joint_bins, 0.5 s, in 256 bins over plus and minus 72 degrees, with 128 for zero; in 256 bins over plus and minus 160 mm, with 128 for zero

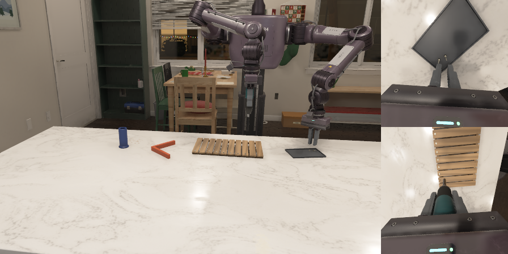R joints 108 11 -115 82 -71 21 71, 525 -35 999, 0 0 -100, -100 0 0, 33. L joints 87 50 -124 101 -54 -8 -78, 423 263 802, 0 0 -100, -60 -80 0, 12. Torso joints 774. Base. Camera 1772 -85 1273, -94 -15 -30, -16 99 0

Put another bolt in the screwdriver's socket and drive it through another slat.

128 128 128 128 128 128 128 0 123 118 130 117 130 131 129 29 128 128 128 128
